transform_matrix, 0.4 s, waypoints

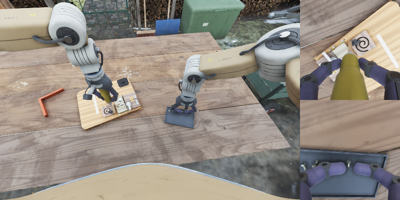R 399 -174 8, -2 -7 -100, -15 -99 8, 12, tips 0 -15 129, 0 14 130. L 393 182 153, 1 0 -100, 19 98 0, 22, tips 0 20 145, 0 -19 146. Base. Head 0 57. Camera 92 0 609, 54 0 -84, 0 -100 0
right matrix: 0.988 -0.150 -0.023 0.399 -0.152 -0.986 -0.074 -0.174 -0.011 0.077 -0.997 0.008; gripper: 0.012; thumb: 0.000 -0.015 0.129; index: 0.000 0.014 0.130
left matrix: -0.982 0.189 0.014 0.393 0.189 0.982 -0.004 0.182 -0.014 -0.001 -1.000 0.153; gripper: 0.022; thumb: 0.000 0.020 0.145; index: 0.000 -0.019 0.146
base: 0.000 0.000 0.000
head: -0.001 0.994

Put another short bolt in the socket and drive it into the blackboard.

right matrix: 0.988 -0.154 -0.024 0.399 -0.155 -0.985 -0.074 -0.174 -0.012 0.077 -0.997 0.000; thumb: 0.000 -0.015 0.130; index: 0.000 0.014 0.131
left matrix: -0.982 0.188 0.016 0.393 0.188 0.982 -0.002 0.182 -0.016 0.001 -1.000 0.153; gripper: 0.007; thumb: 0.000 -0.011 0.130; index: 0.000 0.025 0.119
